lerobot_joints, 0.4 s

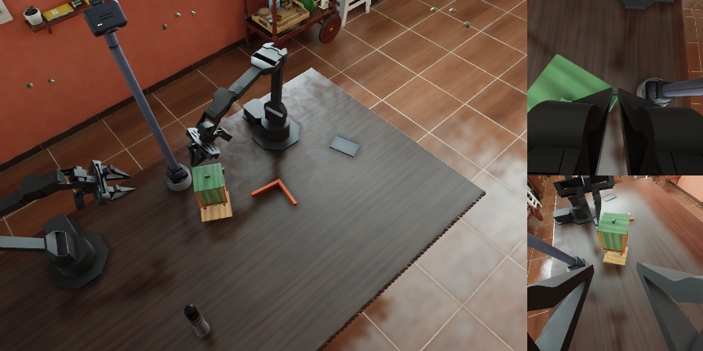R joints 74 -44 121 2 52 -3, 136 -195 323, 20 75 -63, 97 -25 1, 50. L joints 77 -4 99 9 54 -17, 135 32 228, 0 -52 -85, -100 1 0, 6. Camera 941 -272 1317, -46 34 -82, 63 77 -3
{"right_j1.pos": 73.7, "right_j2.pos": -44.1, "right_j3.pos": 121.3, "right_j4.pos": 1.6, "right_j5.pos": 51.6, "right_j6.pos": -2.6, "right_grip.pos": 76, "left_j1.pos": 77.1, "left_j2.pos": -3.5, "left_j3.pos": 99.1, "left_j4.pos": 8.6, "left_j5.pos": 53.9, "left_j6.pos": -16.6, "left_grip.pos": 9}

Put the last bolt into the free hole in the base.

{"right_j1.pos": 73.7, "right_j2.pos": -44.1, "right_j3.pos": 121.3, "right_j4.pos": 1.6, "right_j5.pos": 51.6, "right_j6.pos": -2.6, "right_grip.pos": 77, "left_j1.pos": 77.2, "left_j2.pos": -3.6, "left_j3.pos": 99.6, "left_j4.pos": 8.6, "left_j5.pos": 53.1, "left_j6.pos": -16.6, "left_grip.pos": 3}
